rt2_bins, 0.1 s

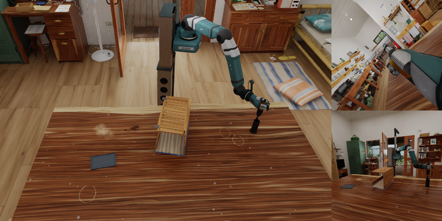R 628 -533 244, 99 -15 2, -15 -99 0, 0, tips 67 94 79, 22 46 81, 5 42 78. Base. Camera 158 -1765 1282, -11 72 -69, 99 15 1

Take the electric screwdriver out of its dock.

0 121 126 144 128 128 126 255 128 128 128 128 128 128 128 128 128 128 128 128
